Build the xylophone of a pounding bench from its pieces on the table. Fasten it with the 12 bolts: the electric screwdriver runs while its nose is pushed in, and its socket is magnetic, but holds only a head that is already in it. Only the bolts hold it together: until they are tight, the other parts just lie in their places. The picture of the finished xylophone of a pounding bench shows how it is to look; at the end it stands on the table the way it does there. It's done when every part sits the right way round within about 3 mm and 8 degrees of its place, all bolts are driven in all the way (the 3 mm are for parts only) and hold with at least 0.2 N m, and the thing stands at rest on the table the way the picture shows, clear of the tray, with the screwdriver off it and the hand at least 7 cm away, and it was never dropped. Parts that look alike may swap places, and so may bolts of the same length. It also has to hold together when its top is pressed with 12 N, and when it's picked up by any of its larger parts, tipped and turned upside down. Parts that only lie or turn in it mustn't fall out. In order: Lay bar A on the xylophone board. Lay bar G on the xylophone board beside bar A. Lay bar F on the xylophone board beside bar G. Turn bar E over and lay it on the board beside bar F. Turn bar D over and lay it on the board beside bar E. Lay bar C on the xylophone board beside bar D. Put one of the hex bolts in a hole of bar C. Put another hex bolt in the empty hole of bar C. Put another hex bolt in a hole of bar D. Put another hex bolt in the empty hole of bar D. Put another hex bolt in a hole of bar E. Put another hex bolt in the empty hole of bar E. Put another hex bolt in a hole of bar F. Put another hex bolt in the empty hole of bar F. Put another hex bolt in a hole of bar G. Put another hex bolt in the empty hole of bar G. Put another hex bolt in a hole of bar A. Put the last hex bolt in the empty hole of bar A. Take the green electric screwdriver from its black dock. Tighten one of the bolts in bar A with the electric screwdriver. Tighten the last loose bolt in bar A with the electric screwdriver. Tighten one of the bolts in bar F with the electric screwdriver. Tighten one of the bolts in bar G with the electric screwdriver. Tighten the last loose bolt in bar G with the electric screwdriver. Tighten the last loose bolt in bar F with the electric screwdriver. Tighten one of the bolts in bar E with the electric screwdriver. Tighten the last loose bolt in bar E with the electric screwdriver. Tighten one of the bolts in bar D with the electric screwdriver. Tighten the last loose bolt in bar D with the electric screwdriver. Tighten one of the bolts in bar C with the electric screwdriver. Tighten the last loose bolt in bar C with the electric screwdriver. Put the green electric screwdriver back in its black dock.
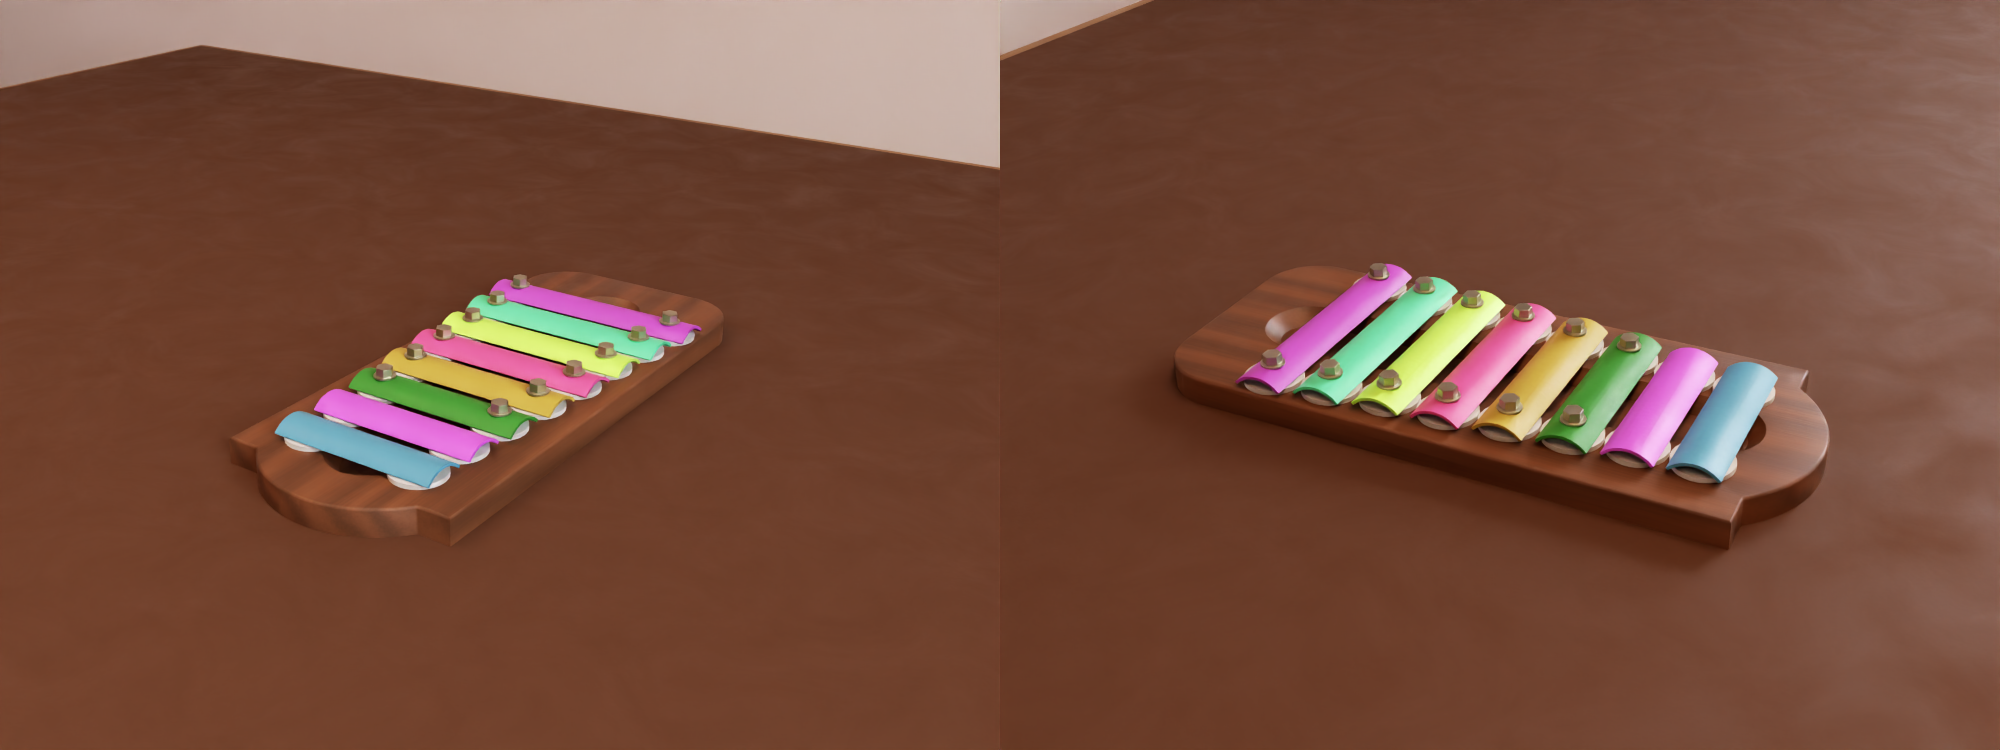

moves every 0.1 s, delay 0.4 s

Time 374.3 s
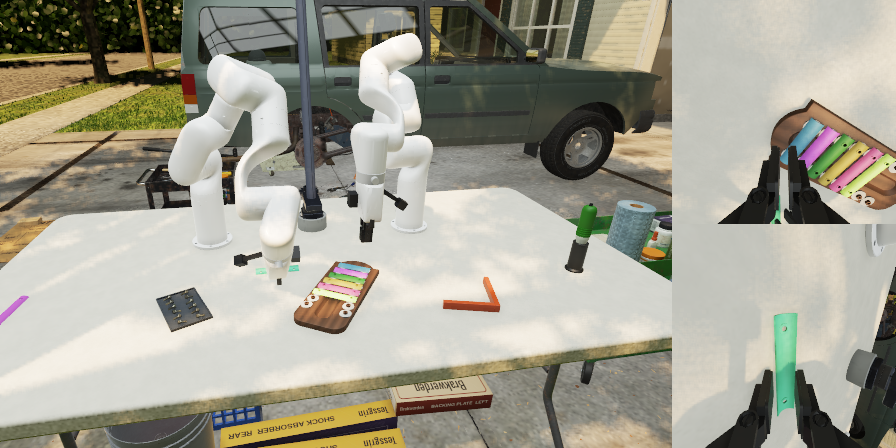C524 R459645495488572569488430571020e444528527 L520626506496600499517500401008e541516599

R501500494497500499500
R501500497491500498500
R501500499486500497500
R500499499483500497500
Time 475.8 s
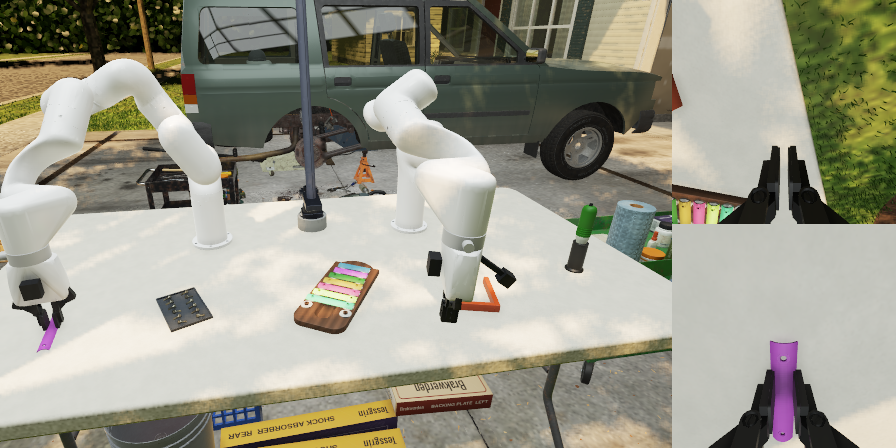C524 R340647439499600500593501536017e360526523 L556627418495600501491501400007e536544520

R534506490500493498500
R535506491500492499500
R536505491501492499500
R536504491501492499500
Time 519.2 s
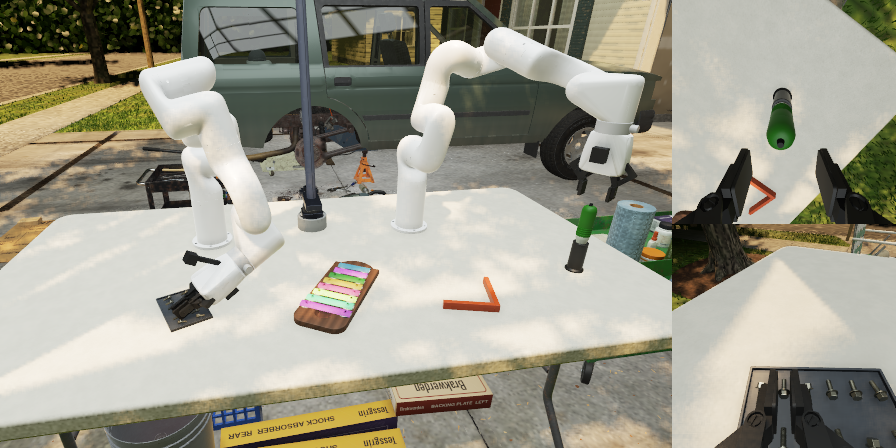C524 R409645447427545449443499582011e412523507 L668594502500600500564500423060e590515574

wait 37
R500496501
R500489501
R504481502504499499500
R508475503509498499500
R513476505513496499500
R515482506516494499500
R516487507517494499500
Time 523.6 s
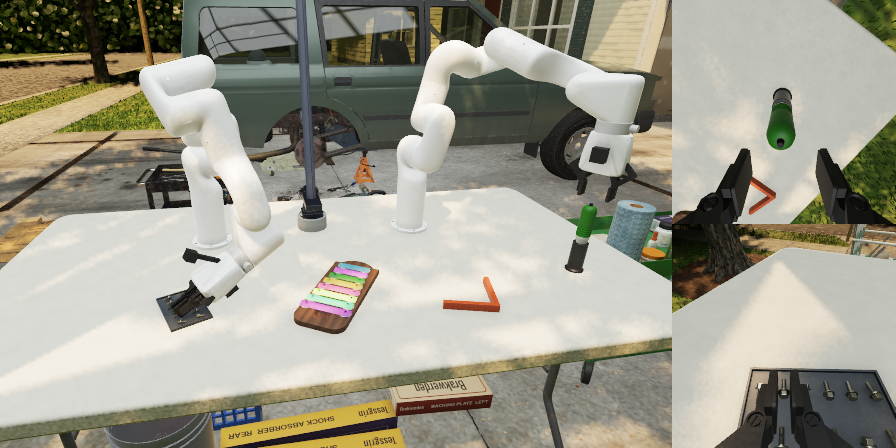C524 R409643448427545449443499582011e412522509 L668594502500600500564500423060e590515574

R516491507517494499500
R517492506516493498500
R517493506517492498500
R517493506516491498500
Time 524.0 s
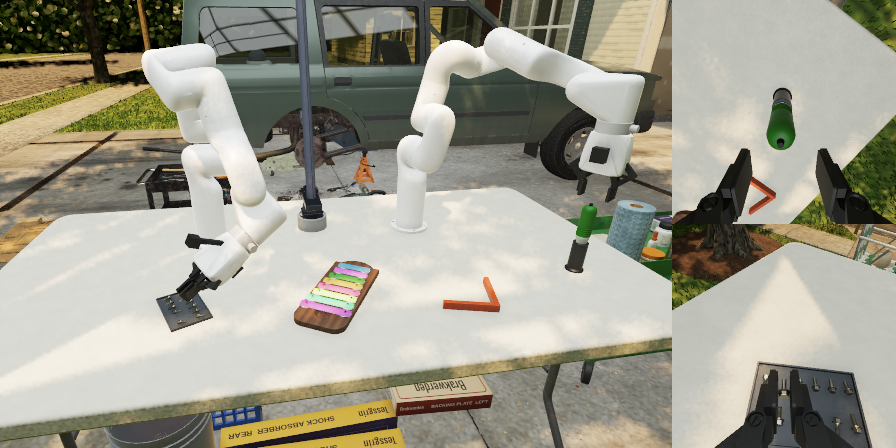C524 R414633450431555454437486577011e409515522 L668594502500600500564500423060e590515574

R517492506516491497500
R517493505516491498500
R517494504516491498500
R517494504515490497500
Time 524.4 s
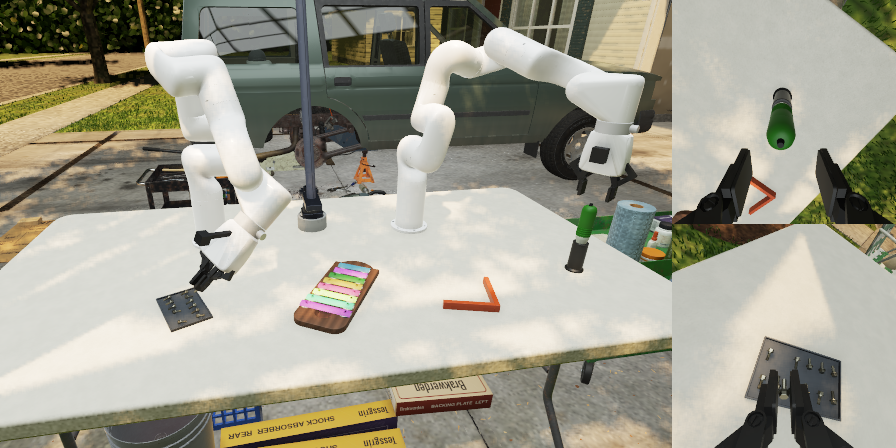C524 R421630453436567462429469564011e408512529 L668594502500600500564500423060e590515574

R517494504514489497500
R518495504514489497500
R519495504514488497500
R519497504514488497500
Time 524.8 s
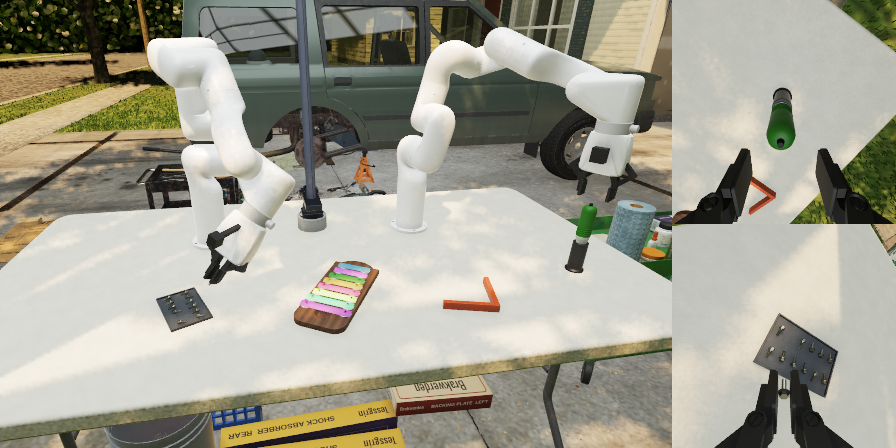C524 R429627455444577471420459544011e408511534 L668594502500600500564500423060e590515574

R520497504513488497500
R519497503512487497500
R519498503512486497500
R518499502512487497500
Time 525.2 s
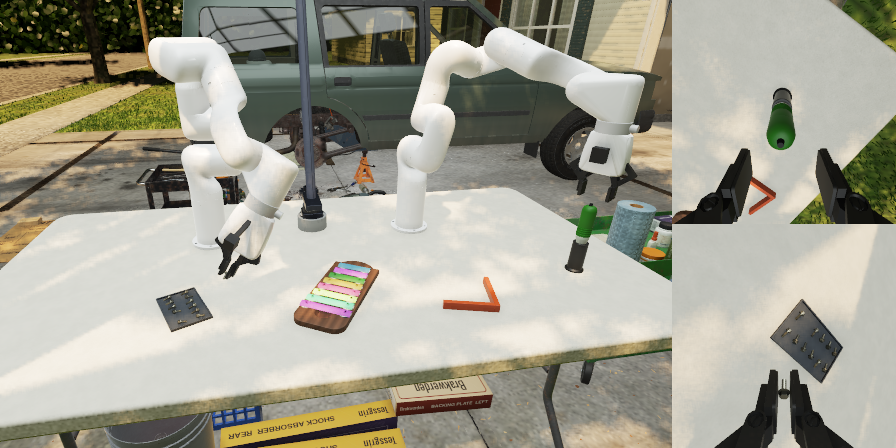C524 R437624457452585479413456520011e408511535 L668594502500600500564500423060e590515574

R519500501512487497500
R520501500511486497500
R519503501510485497500
R521503500510485496500e499505483
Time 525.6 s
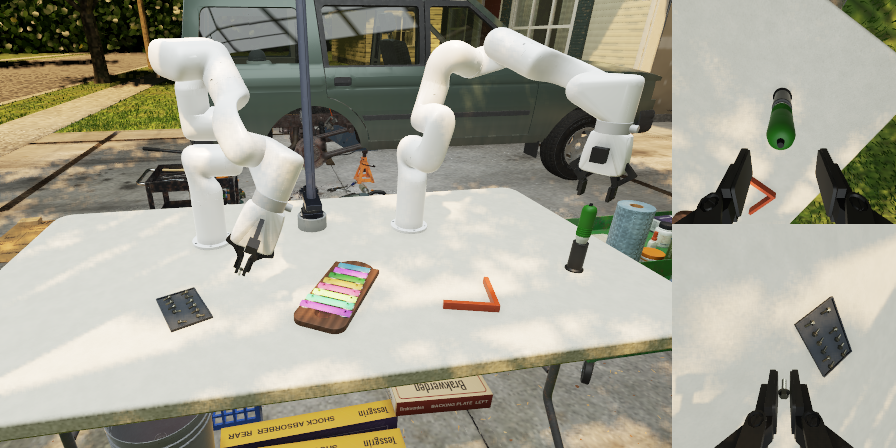C524 R445623458460590487409458493011e409511533 L668594502500600500564500423060e590515574

R522503500510485496500
R521503499509486497500
R521506499508485497500
R521508498508484496500
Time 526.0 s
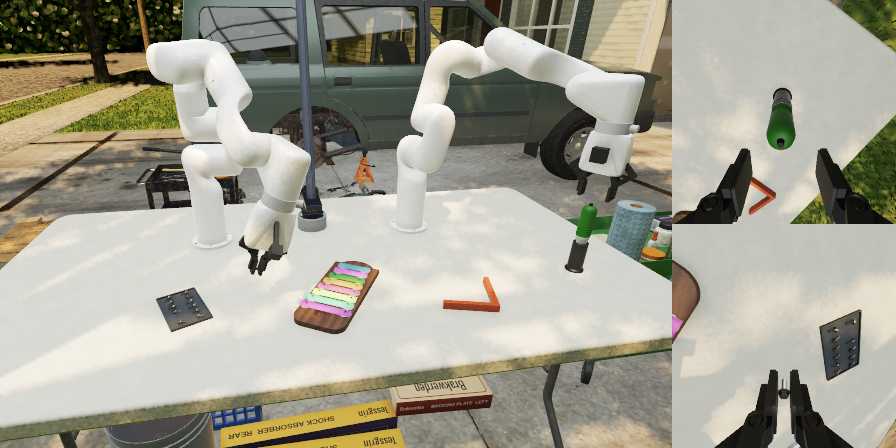C524 R454623459466594494412466467011e409513528 L668594502500600500564500423060e590515574

R521508498507484496500
R521509497507484497500
R522510497507484497500
R521511496506484497500
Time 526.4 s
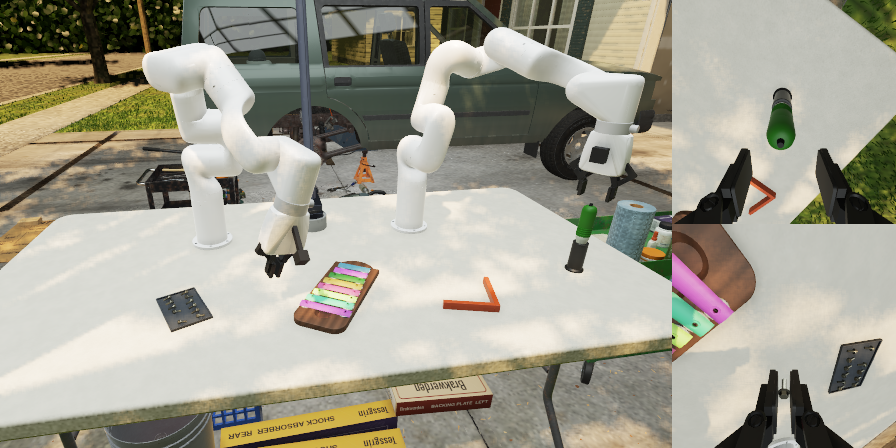C524 R464625458471596501421477443011e409516519 L668594502500600500564500423060e590515574

R521511496505483497500
R522513496505483497500
R521514495505485497500
R515514497504489498500
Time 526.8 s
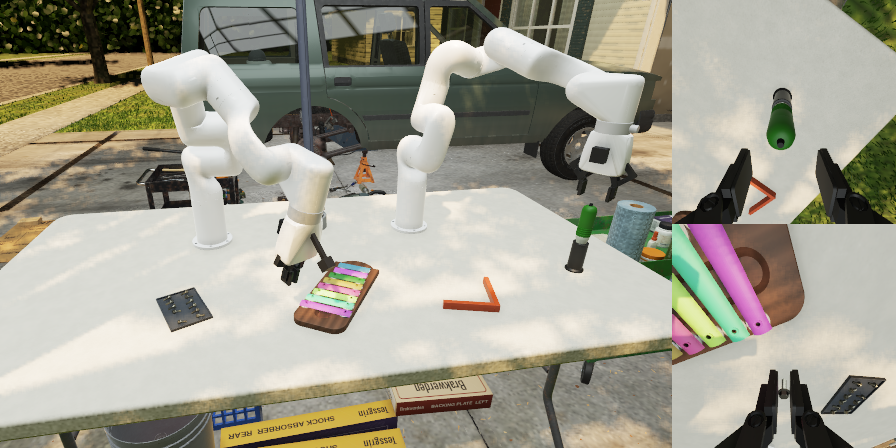C524 R473629457476597505437488423011e411521510 L668594502500600500564500423060e590515574

R508510499501494499500
R504506499
hold
R499500500500500500500
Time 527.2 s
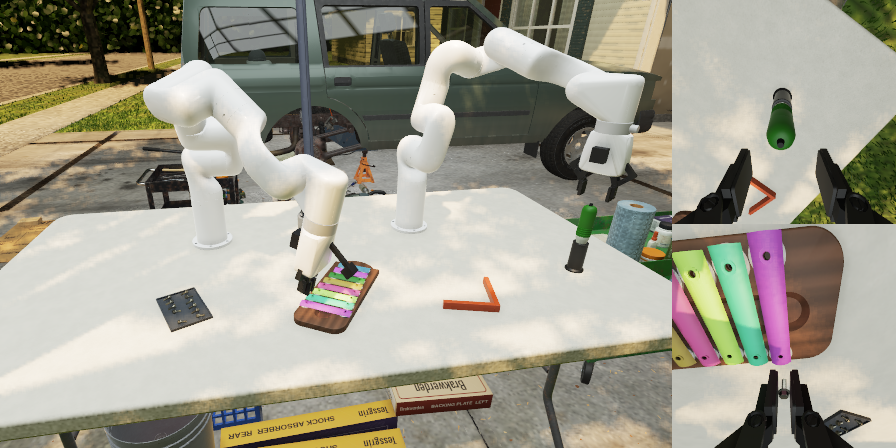C524 R483635455478597508458498409011e414528501 L668594502500600500564500423060e590515574

hold
hold
R500500500
hold
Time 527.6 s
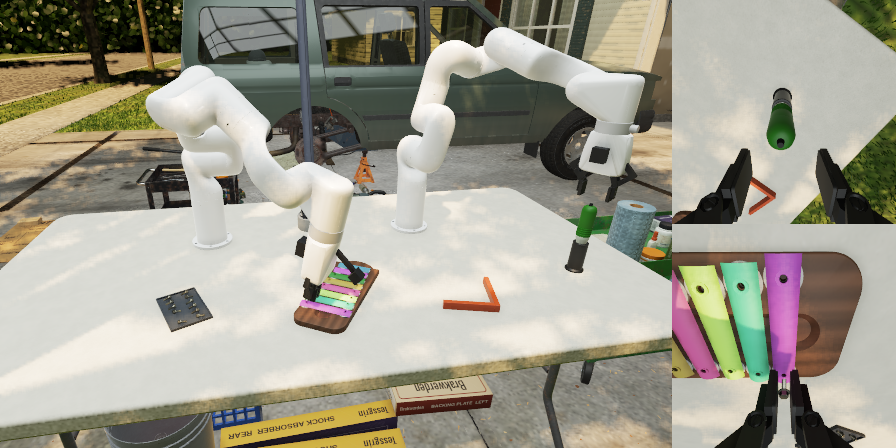C524 R485638454479597508463499407011e416530499 L668594502500600500564500423060e590515574

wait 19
R500502500
R500503500500499499500
R500504500
R500503500500500499500
R500502500
R499501499
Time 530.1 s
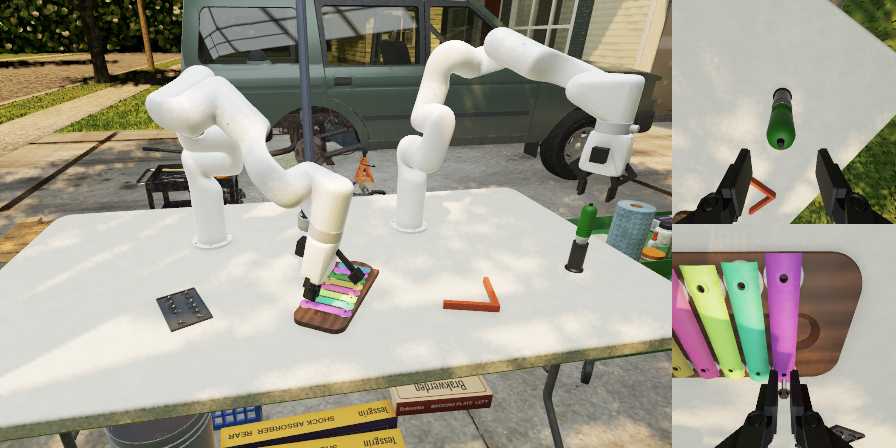C524 R485638454479597508463499407011e416530499 L668594502500600500564500423060e590515574

R500500499
R501501500
R501501501
R500501501
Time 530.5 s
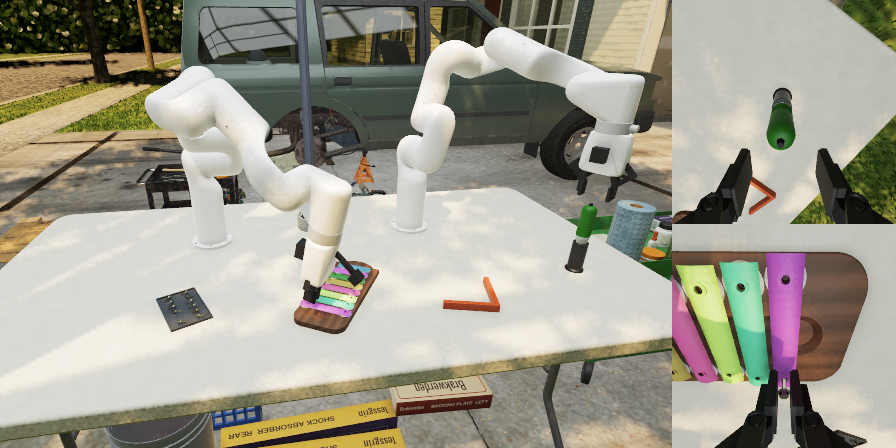C524 R485640455480598508464500407011e415530499 L668594502500600500564500423060e590515574

hold
R499499499
hold
hold
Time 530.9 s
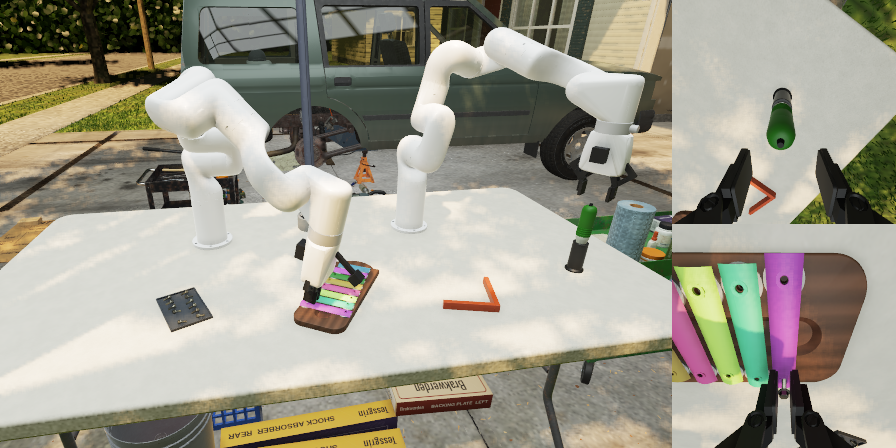C524 R485640454480598508463500407011e416531498 L668594502500600500564500423060e590515574

R501500501
hold
hold
R500501500
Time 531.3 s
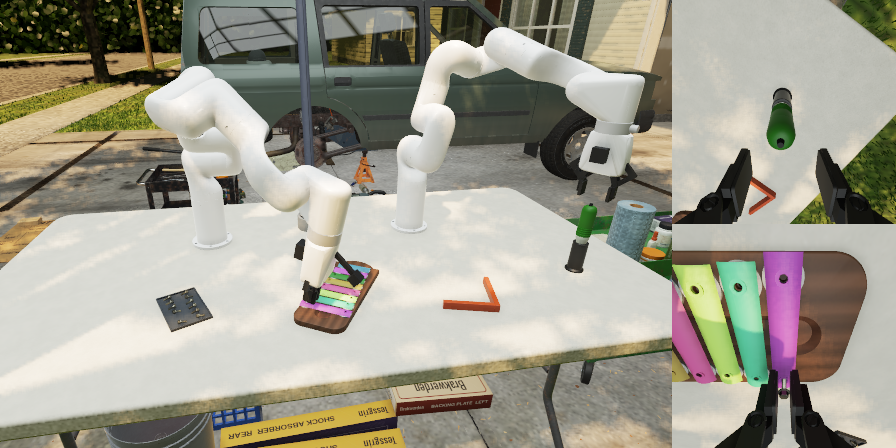C524 R485640454480598508463500407011e415531499 L668594502500600500564500423060e590515574

R500502500
R499504501
R499504501
R500503500
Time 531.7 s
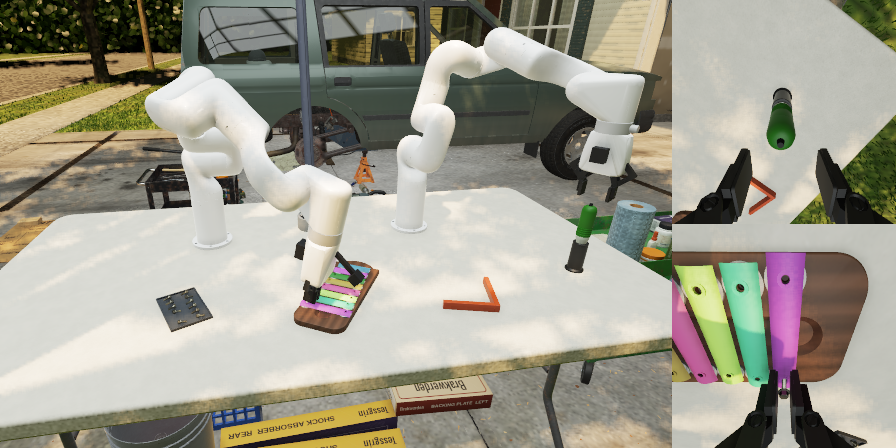C524 R485640455480598508463500407011e415531499 L668594502500600500564500423060e590515574

R501502500
hold
hold
hold
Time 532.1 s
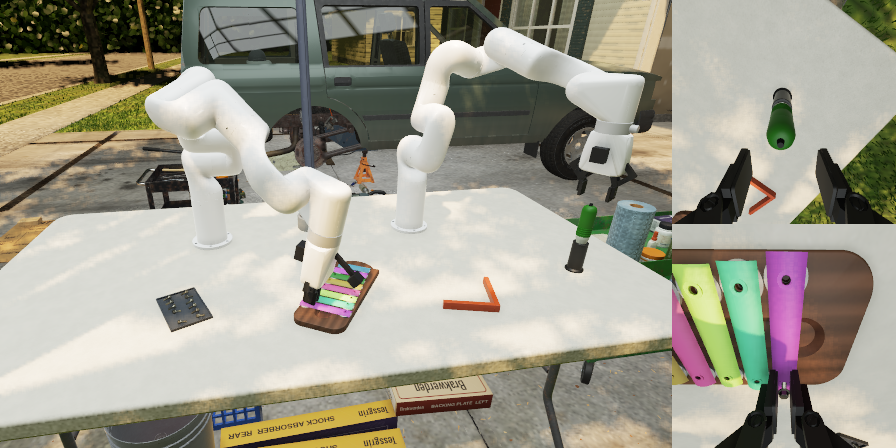C524 R485641455480598508464500407011e415531498 L668594502500600500564500423060e590515574

hold
hold
hold
hold
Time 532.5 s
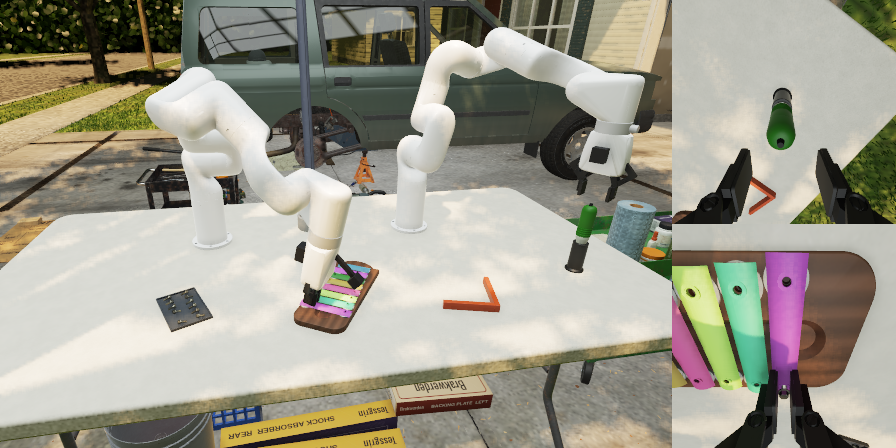C524 R485642455480598508463500407011e416531498 L668594502500600500564500423060e590515574

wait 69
R499500499
R499500499500500500515
R499500499500500500506
hold
hold
R500497501
R500492501
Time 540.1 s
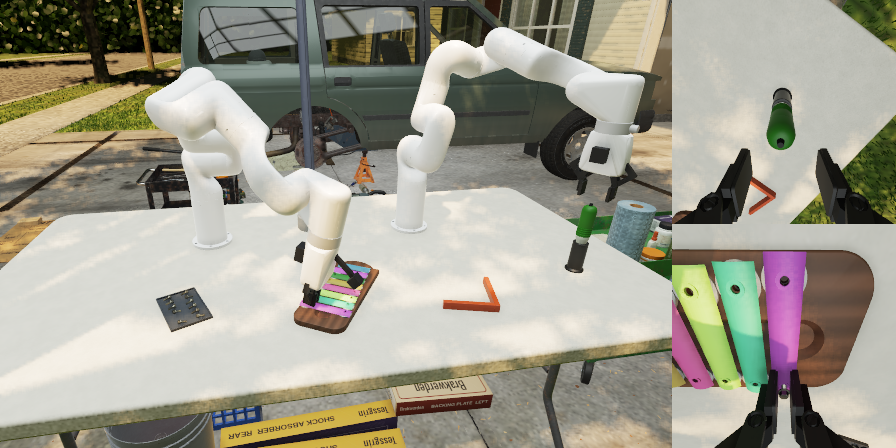C524 R485642455480598508464500407011e416531498 L668594502500600500564500423060e590515574

R498484502500499500500
R493478505501498499500e489488510
R486471508502496498500
R479467511503494498500
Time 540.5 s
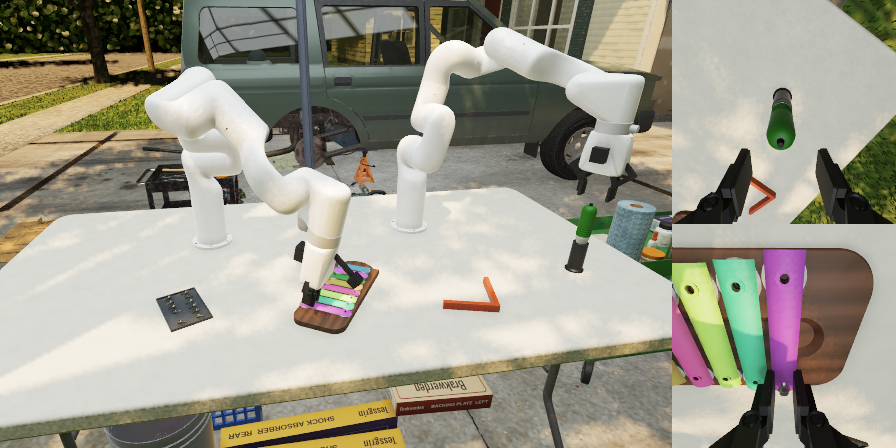C524 R484641455480598508464500407017e415531498 L668594502500600500564500423060e590515574

R476464513503492497500
R473466515504491496500
R470466514505490495500
R466465514506489494500
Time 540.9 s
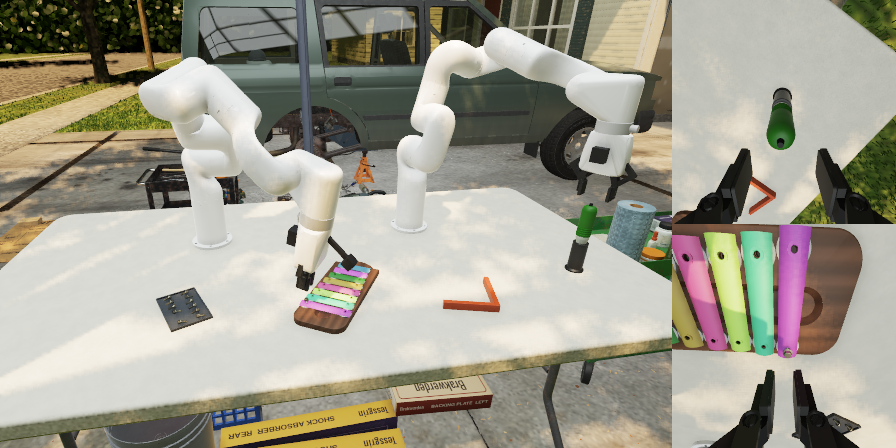C524 R480630457482598508468502405017e411525504 L668594502500600500564500423060e590515574

R464468514507489493500
R463471513507489491500
R465478510507489490500
R464483505507489489500
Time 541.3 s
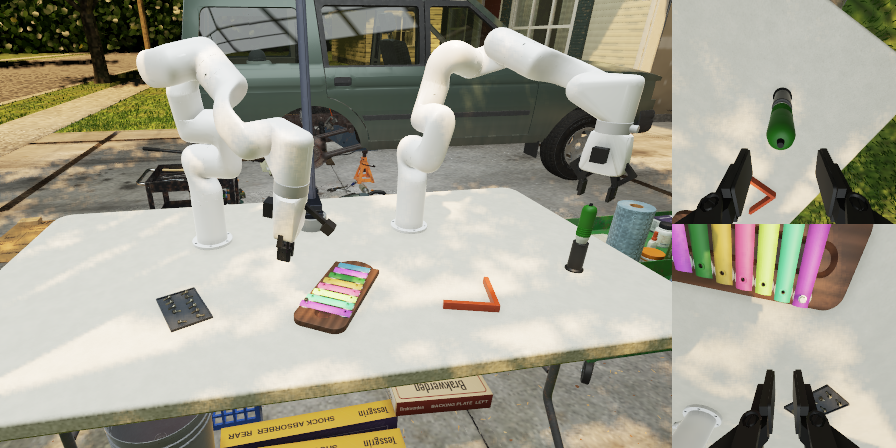C524 R468614464487599510482508402017e405514523 L668594502500600500564500423060e590515574

R465488503507489488500
R466492500506490486500
R468498499506490486500
R472503497506491486500
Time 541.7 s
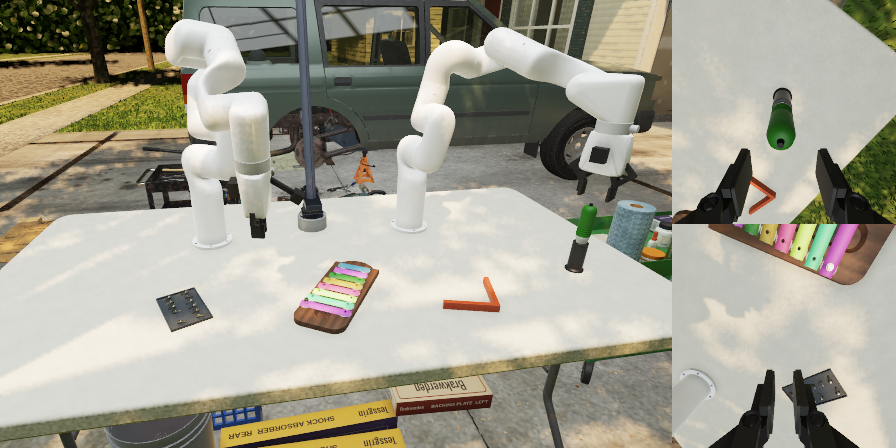C524 R452603469498598518501518402017e413511550 L668594502500600500564500423060e590515574

R473507495506491486500
R471510492506492486500
R472512490505493485500
R473514490505493485500
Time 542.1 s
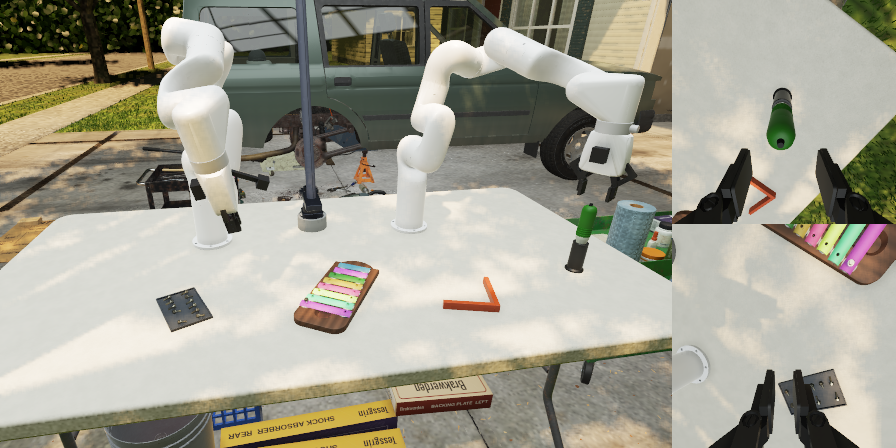C524 R438600469515595527522523405017e412511553 L668594502500600500564500423060e590515574

R475516488504493484500
R476520487505494484500
R477524486504495484500
R478526486504495484500
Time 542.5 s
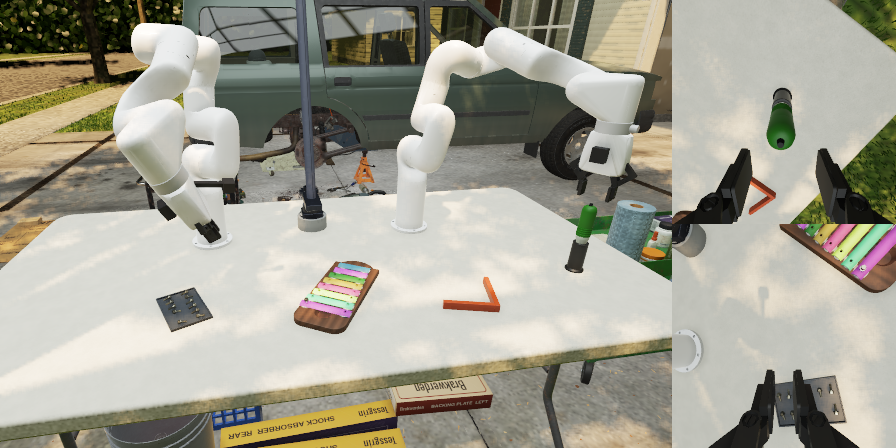C524 R426605465532587537538524411017e405510543 L668594502500600500564500423060e590515574

R478526486504495484500
R481527484503495484500e462529459
R481529483503496484500
R480531484503497483500
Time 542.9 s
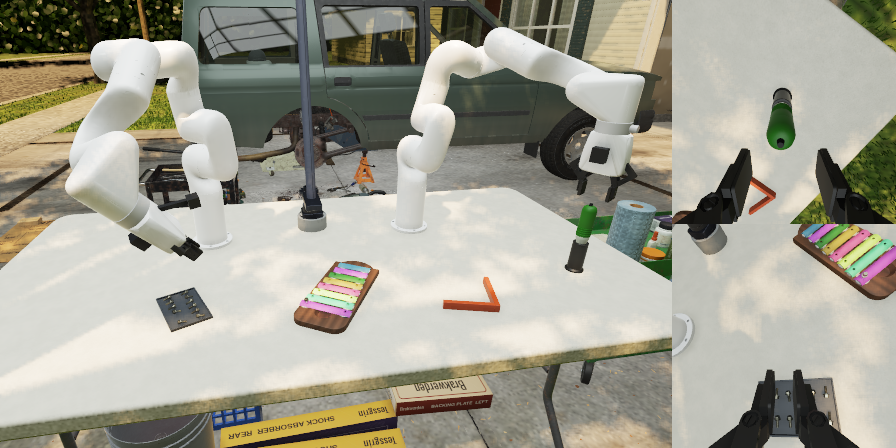C524 R416614460548575545551518416017e393513525 L668594502500600500564500423060e590515574

R481532487503498485500
R486532489503498488500
R493526491502498492500
R496519495501500496500
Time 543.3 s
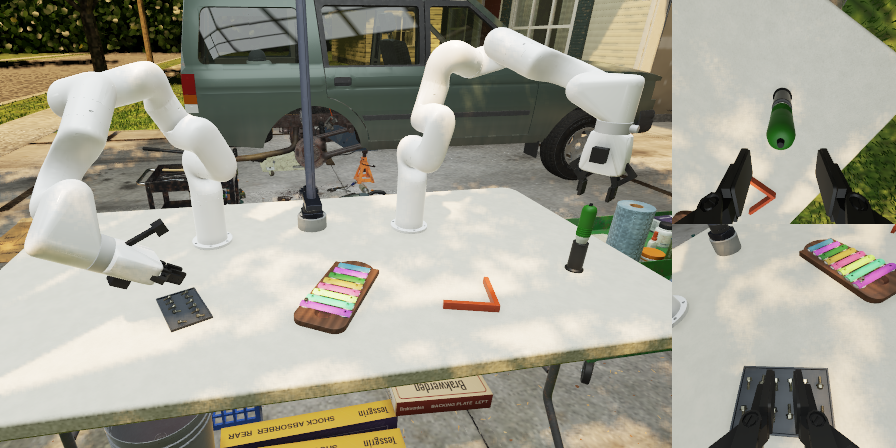C524 R407627453562558553561508421017e377526507 L668594502500600500564500423060e590515574

R499510498
hold
R500500500
hold
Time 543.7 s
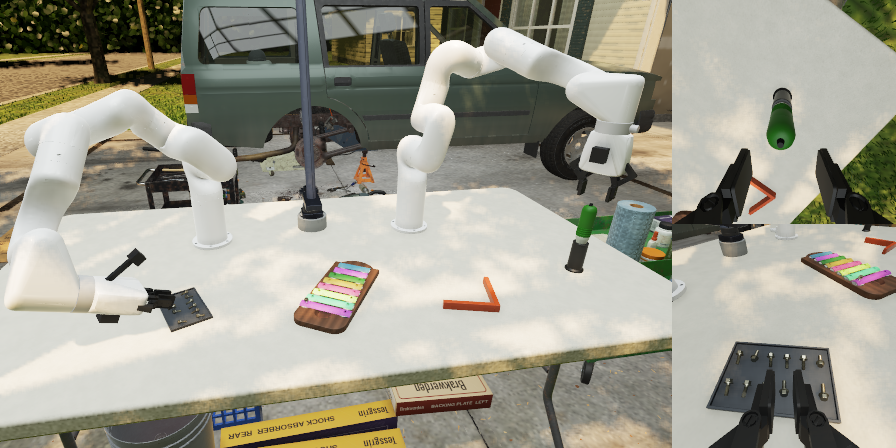C524 R401639448569546556563500422017e366544496 L668594502500600500564500423060e590515574

hold
hold
hold
hold
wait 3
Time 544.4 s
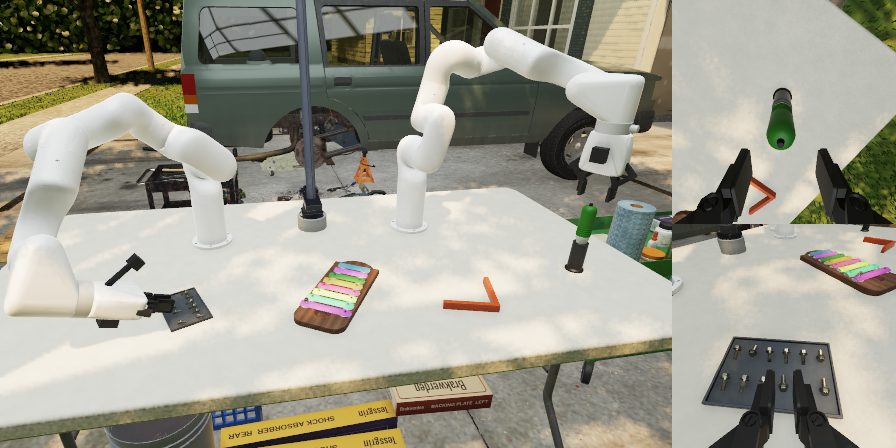C524 R401641448569546556563500422017e365546495 L668594502500600500564500423060e590515574

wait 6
R501503501
R502508502
R504511504500499500500
R505509504
R504505503
R503502503
hold
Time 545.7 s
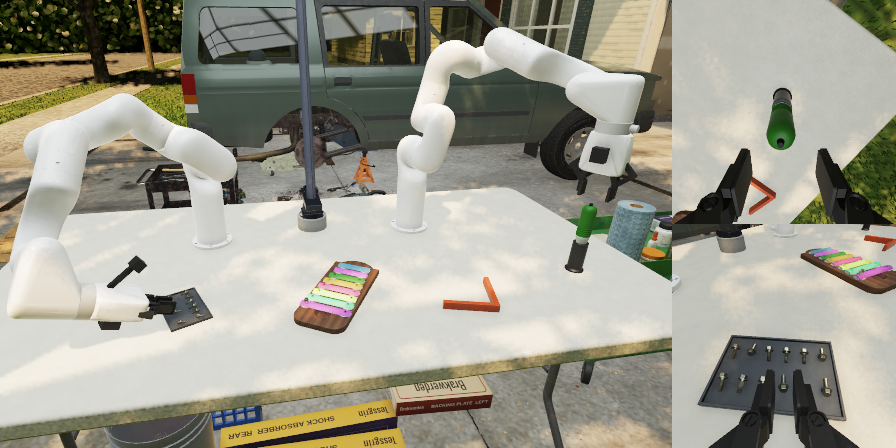C524 R402643449569545556563500422017e365546494 L668594502500600500564500423060e590515574

hold
R500500500500500500483
hold
hold
